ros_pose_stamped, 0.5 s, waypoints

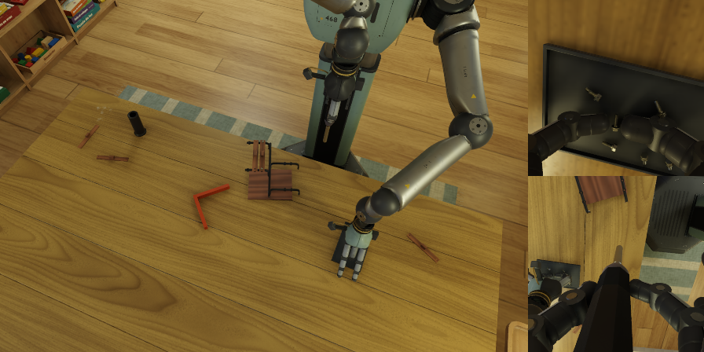R 391 34 376, 2 -3 -100, -99 -17 -1, 21, tips 0 -22 144, 23 78 145, 0 17 145, -23 78 145. L 594 218 4, 12 1 -99, -99 -8 -12, 8, tips 0 13 128, 23 -103 129, 0 -13 130, -23 -100 131. Base. Camera 1105 111 1143, -50 -19 -85, -36 93 0
right_pose: {position: {x: 0.3906, y: 0.0342, z: 0.3756}, orientation: {x: 0.765, y: -0.644, z: 0.017, w: 0.007}}
right_gripper: {position: 0.0215}
right_thumb: {thumb_x: 0.0000, thumb_y: -0.0222, thumb_z: 0.1439}
right_index: {index_x: 0.0230, index_y: 0.0779, index_z: 0.1454}
right_middle: {middle_x: 0.0000, middle_y: 0.0169, middle_z: 0.1452}
right_ring: {ring_x: -0.0230, ring_y: 0.0776, ring_z: 0.1449}
left_pose: {position: {x: 0.5939, y: 0.2179, z: 0.0035}, orientation: {x: -0.735, y: 0.676, z: -0.041, w: 0.042}}
left_gripper: {position: 0.0079}
left_thumb: {thumb_x: 0.0000, thumb_y: 0.0131, thumb_z: 0.1279}
left_index: {index_x: 0.0230, index_y: -0.1031, index_z: 0.1286}
left_middle: {middle_x: 0.0000, middle_y: -0.0125, middle_z: 0.1303}
left_ring: {ring_x: -0.0230, ring_y: -0.1004, ring_z: 0.1312}
base: {forward: 0.0000, left: 0.0000, turn_left: 0.000}

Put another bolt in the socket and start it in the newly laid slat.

right_pose: {position: {x: 0.3913, y: 0.0345, z: 0.3763}, orientation: {x: 0.765, y: -0.644, z: 0.017, w: 0.007}}
right_gripper: {position: 0.0065}
right_thumb: {thumb_x: 0.0000, thumb_y: -0.0024, thumb_z: 0.1357}
right_index: {index_x: 0.0230, index_y: 0.0785, index_z: 0.1447}
right_middle: {middle_x: 0.0000, middle_y: -0.0120, middle_z: 0.1302}
right_ring: {ring_x: -0.0230, ring_y: 0.0776, ring_z: 0.1446}
left_pose: {position: {x: 0.5943, y: 0.2182, z: -0.0057}, orientation: {x: -0.735, y: 0.676, z: -0.041, w: 0.043}}
left_gripper: {position: 0.0002}
left_thumb: {thumb_x: 0.0000, thumb_y: 0.0116, thumb_z: 0.1270}
left_index: {index_x: 0.0230, index_y: -0.0922, index_z: 0.1379}
left_middle: {middle_x: 0.0000, middle_y: -0.0065, middle_z: 0.1277}
left_ring: {ring_x: -0.0230, ring_y: -0.0914, ring_z: 0.1381}
base: {forward: 0.0001, left: -0.0001, turn_left: 0.000}
